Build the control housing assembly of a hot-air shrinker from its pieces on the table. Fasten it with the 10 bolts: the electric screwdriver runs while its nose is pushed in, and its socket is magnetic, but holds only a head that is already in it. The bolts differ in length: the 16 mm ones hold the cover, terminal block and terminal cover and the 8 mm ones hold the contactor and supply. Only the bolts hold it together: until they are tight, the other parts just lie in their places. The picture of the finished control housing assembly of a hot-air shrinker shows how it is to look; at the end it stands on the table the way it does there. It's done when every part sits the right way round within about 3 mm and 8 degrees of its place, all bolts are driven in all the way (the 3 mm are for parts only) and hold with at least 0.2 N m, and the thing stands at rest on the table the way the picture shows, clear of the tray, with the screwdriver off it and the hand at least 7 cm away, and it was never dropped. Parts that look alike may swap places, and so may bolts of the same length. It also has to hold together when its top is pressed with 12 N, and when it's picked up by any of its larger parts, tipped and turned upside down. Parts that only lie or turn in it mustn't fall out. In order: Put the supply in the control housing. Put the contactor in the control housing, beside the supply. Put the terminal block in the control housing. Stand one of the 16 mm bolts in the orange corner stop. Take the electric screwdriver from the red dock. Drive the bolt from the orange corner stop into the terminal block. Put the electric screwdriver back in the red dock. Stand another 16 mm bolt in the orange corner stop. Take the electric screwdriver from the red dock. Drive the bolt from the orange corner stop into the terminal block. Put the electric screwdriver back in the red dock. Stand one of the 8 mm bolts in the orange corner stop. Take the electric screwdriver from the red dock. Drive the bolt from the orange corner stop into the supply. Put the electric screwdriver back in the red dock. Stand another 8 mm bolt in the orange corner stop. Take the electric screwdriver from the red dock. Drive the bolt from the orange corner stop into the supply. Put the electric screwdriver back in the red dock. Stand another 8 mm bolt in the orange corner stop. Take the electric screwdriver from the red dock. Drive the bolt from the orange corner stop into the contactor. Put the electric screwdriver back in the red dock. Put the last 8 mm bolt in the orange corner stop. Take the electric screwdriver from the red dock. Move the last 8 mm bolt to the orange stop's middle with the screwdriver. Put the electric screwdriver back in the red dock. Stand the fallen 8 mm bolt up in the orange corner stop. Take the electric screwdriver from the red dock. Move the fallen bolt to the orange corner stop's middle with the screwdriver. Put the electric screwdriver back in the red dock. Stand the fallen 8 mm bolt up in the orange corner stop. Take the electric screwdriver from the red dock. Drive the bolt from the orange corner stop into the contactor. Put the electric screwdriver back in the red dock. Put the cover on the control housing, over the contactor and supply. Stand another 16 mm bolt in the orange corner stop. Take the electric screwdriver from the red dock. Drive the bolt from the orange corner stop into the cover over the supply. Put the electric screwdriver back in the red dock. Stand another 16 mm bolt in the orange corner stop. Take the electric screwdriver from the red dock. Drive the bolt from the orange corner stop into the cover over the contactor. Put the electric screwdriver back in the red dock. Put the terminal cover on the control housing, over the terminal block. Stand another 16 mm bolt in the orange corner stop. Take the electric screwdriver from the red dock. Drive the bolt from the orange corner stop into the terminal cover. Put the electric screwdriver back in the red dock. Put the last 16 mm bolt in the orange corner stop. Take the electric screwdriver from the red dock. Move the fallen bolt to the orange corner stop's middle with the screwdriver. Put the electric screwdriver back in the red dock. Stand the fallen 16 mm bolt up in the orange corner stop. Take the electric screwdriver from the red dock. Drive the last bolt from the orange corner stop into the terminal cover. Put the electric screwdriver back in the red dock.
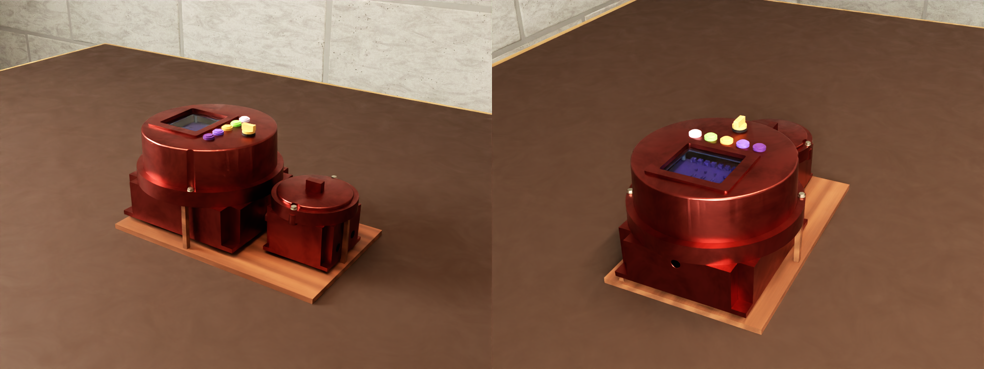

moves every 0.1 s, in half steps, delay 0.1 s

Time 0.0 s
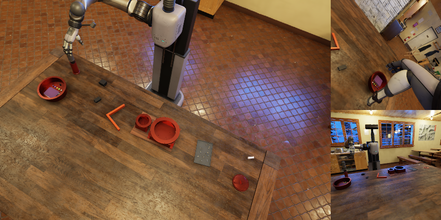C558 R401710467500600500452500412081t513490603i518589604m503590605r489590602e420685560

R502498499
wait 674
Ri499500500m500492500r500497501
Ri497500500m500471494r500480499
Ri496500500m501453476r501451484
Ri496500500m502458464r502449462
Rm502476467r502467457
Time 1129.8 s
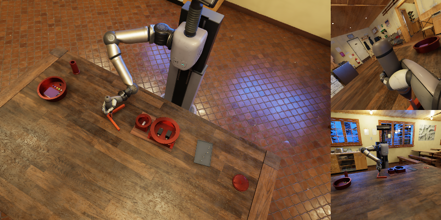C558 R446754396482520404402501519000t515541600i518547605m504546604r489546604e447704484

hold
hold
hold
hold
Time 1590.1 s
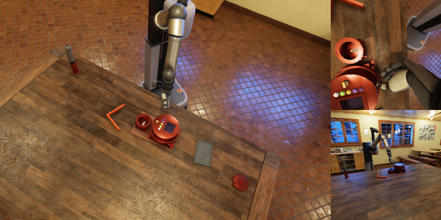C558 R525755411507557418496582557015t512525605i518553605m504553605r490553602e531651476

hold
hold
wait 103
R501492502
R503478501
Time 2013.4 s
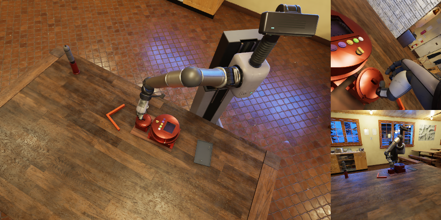C558 R495761397503600496458498409012t514522590i514557591m506537562r492534555e545666392

R512464474498468501500t501501500i500499500
R518458468498462501500t501504499i501496499m500500499r500500499
R525460464500458500500t501506498i501494498m500500497r500500497
R532464464500456500500t500500501i500500501m500500501r500500501
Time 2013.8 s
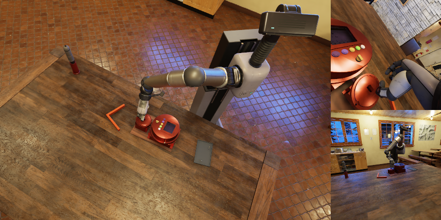C558 R497755392502600497475497403010t514523590i515556591m506537562r492534555e547663391

R537470465501456502500i499502501r500500501
R543476466499456503500r500500502
R551484468498456501500t500499500e523490484
R559490470500456500500
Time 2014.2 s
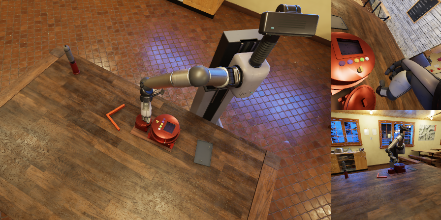C558 R502750386502600498502498400009t514524591i514555592m506537562r492534555e552660389

R565494469500456500500t500501500i500499500
R570498468500456500500
R573500469500456500500t500501499
R574500471500456500500t500504498i500496498m500500498r500500499
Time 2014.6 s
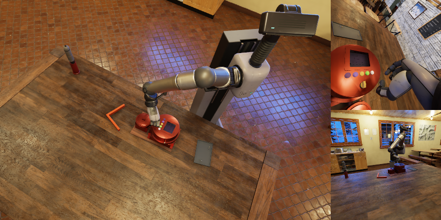C558 R513749380502600498529498404009t515524591i514555592m506537563r492534555e556658386

R574500471501456502500t500506497i501494497m500500497r500500497
R574498471501456502500t501507498i501493497e538490481
R573496469500456500500t501504499i501496499m500500497
R570494468500456500500t500496502i499504502m499500502r500500502
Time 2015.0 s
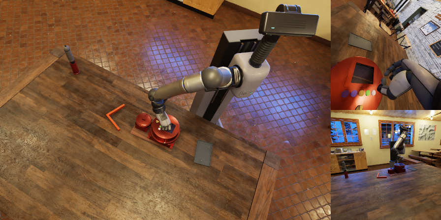C558 R526749374501600499554498416001t515530588i516549589m506537560r492534553e563655383

R565494469498456501500t499495503i499505503m499500502r500500503
R563494468498456501500t499496502i499504502m500500502e539494483
R560498468500456500500i500501501m500500502
R559504466500456500500
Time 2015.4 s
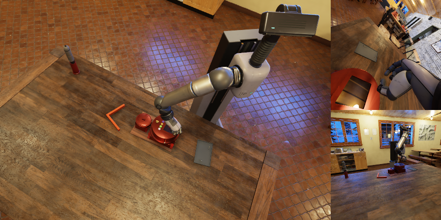C558 R537748368501600499575498434005t515527591i515552591m505537561r492534555e570653380

R556512465501456502500m500500501
R555518468501456502500
R556526470500458500500e525516475
R558532469498458501500
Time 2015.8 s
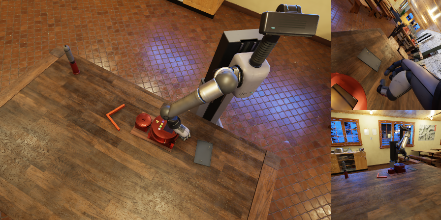C558 R547750362501600500590500457006t514526590i515553592m505537562r492534556e576654377

R556540470498456501500e505516485
R558546471498456501500e485510495
R557548474500456500500e472512501
R557550474500456500500e470516497
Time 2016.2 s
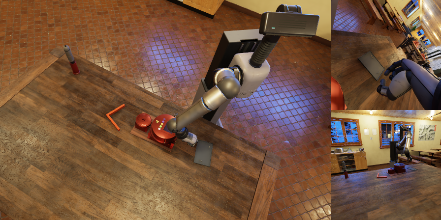C558 R557757356500600500599500483006t514526590i515553592m505537562r492534556e577657374

R557552474499456503500e471524492
R558552471499456503500e474530485
R558550469498456501500e479536482
R558546469500458500500e485540479
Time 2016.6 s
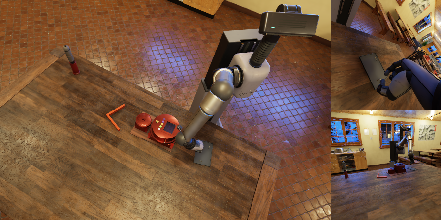C558 R567767351499600500599501511006t514526590i515553592m505537562r492534556e572660373

R556540470498458501500e492540476
R554536469498458501500e502540473
R549534472498462501500e505540474
R538538479498470501500
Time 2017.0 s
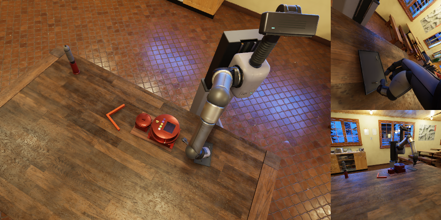C558 R577775344499600500593501537006t514526590i515553592m505537562r492534556e571668368

R525540487500482500500
R513540494
R503534498
R500520500498500501500
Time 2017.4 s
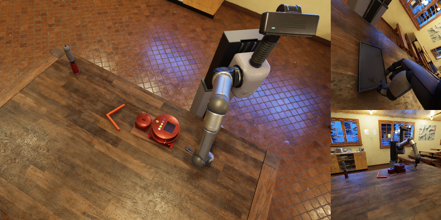C558 R582782341499600500587501550006t514526590i515553592m505537562r492534556e572675364

hold
hold
hold
hold
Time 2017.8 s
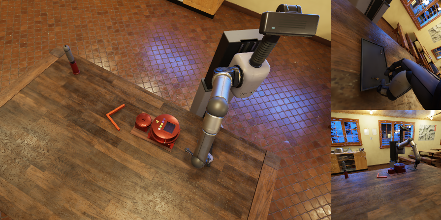C558 R582785341498600499587502550006t514526590i515553592m505537562r492534556e572677363

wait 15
R499504503
R496508505
R495510508
R497510507
R497510507e487512501
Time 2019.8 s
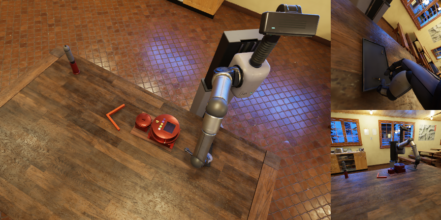C558 R581786341498600499587502550006t514526590i515553592m505537562r492534556e571678363

R498512504
R498512504e480512503
R499510503
R499508503
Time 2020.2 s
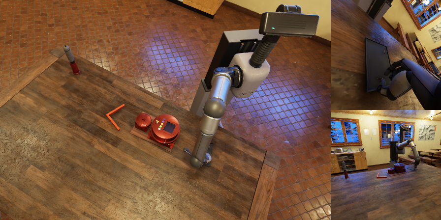C558 R581788342498600499587502550006t514526590i515553592m505537562r492534556e569680363

R499508503
R500508500
R500506500500498500500
R500506500
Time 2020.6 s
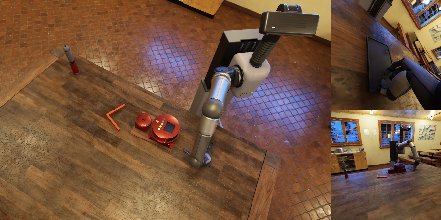C558 R580790342498600499587502550006t514526590i515553592m505537562r492534556e568681363

R501504502
R501504502
R501498502
hold
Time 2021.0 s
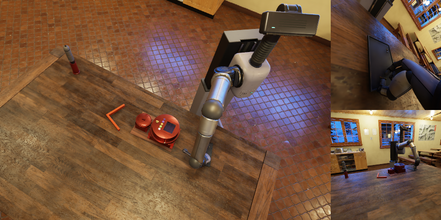C558 R580791342499600499586502550005t514527590i515552591m505537562r492534556e568682363

hold
Ri499499500
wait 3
Rt500502500i500498500
Rt500502499i500498499r500500499
Rt501503499i501496499m500500497r500500497
R503500501t501504498i501496498
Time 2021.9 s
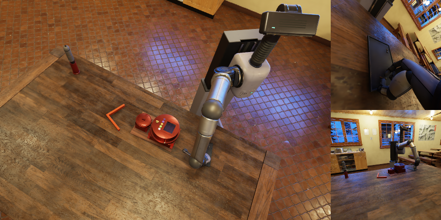C558 R580791342499600499586502550003t514528590i515551591m505537562r492534555e568682363

hold
R501500502t500503499i500497499m500500497r500500498
R501500502t500502500r500500498
Rt500502500m500500497r500500498
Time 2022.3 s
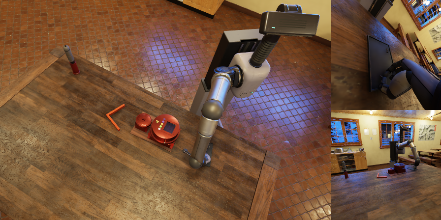C558 R580791342499600499586502550000t515532588i516546590m505537558r492534552e568682363

R501500502m500500497r500500498
R501500502t499497502i499504502m500500505r500500504
Ri499503502
Ri499503502
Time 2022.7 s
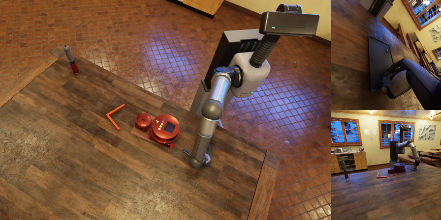C558 R580791342499600499586502550000t515532589i516547590m505536558r492534552e568682363

Rt500499501r500500502
hold
Ri499502502
R503500501502500499500
R504500502502500496500i499503502
R507500503503500493500
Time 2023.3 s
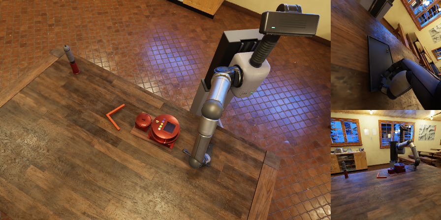C558 R580791342499600500586501550000t515530590i515548591m505537562r492534555e568682363

R506502506505500492500i500502501
Rt500501500i500500501
R502500503
Rt500502499i500498499
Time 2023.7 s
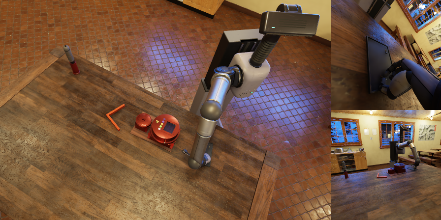C558 R581791343503600502586497550000t514530590i515548592m505537562r492534555e567684363

Rt501505498i501496498m500500498r500500498
Rm500500497
Rt500500501i500500501m500500501r500500501
Rr500500501
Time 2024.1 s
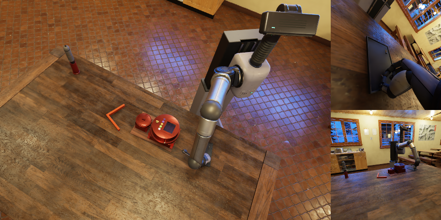C558 R581791343503600502586497550000t515534589i516545590m505537560r492534554e567684363

hold
Rt500501499i500498499m499500500
Rt500504498i500496498m500500497r500500497
hold
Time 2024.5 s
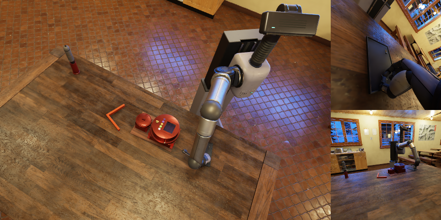C558 R581791343503600502586497550000t515533590i516546591m505536562r492534555e567684363

R501500502t500503499m500500497
Rm500500497r500500498
Rr500500498
Rm500500497r500500498
Rr500501498
hold
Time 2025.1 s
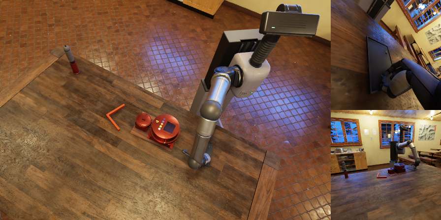C558 R581791343503600502586497550000t515534589i516545591m505537556r492534550e567684363

hold
Rr500501499
Re388540555
hold
R497500495
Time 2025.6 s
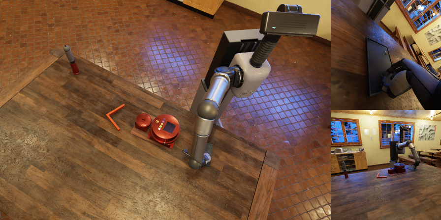C558 R582791344504600504586495551000t515534589i516545591m505537556r492536549e564685364

hold
hold
hold
hold
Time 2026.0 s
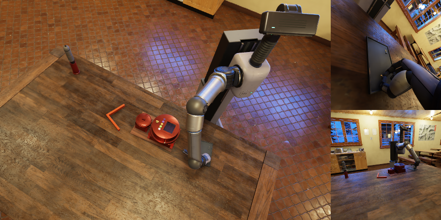C558 R581791343503600502586497550000t515534589i516545591m505537556r492536549e553689370

hold
hold
hold
hold
hold
hold
hold
hold
hold
hold
hold
Rt501502500
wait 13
R501496502m500501499
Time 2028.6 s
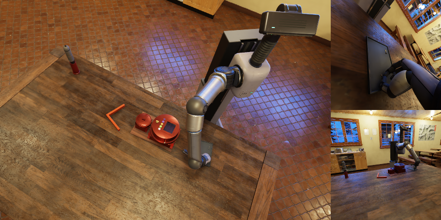C558 R581791343503600502586497550000t515534589i516545591m505537556r492536549e553689370

R501490502
R501482502
R501474502
R501458502
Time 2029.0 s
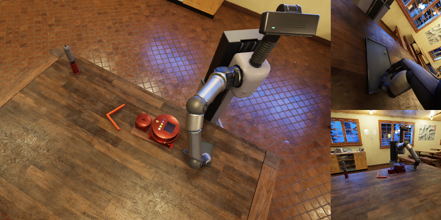C558 R581789343503600502586497550000t515534590i516545591m505538555r492536549e553688370

R500440500m500500501
R500418500r500500501
R499398503t500501500
R502386503
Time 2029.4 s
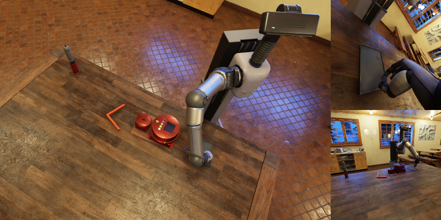C558 R581778343503600502586497550000t515534590i516545591m505537555r492536549e552681374

R506382501t500501499e500428542
R506382501
R504380500r500499500
R503386501
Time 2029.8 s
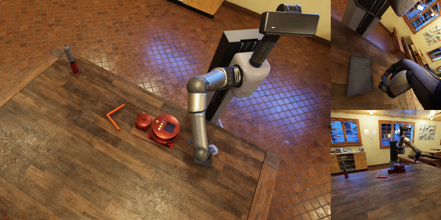C558 R581760343503600501586497550000t515534590i516545591m505537555r492536550e551668382

R503396501i500498499
R501416502m500499501
R500438500
R500462500
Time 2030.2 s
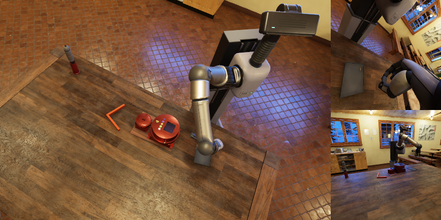C558 R581739343503600501586497550000t515534590i516545591m505537556r492535550e552659389

hold
hold
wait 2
R502498503
hold
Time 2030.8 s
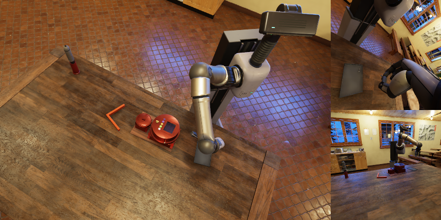C558 R581736342503600502586497550000t515534590i516545591m505536556r492535550e552658391

hold
hold
B500499499
B498495492
B494489481
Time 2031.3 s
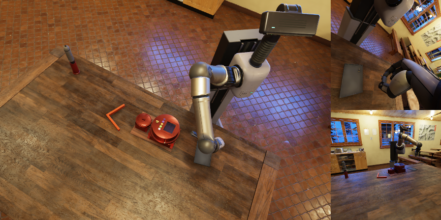C558 R581736343503600502586497550000t515534590i516545591m505536556r492535550e552657391

B491481469
B487474457
B484468447
B481464439
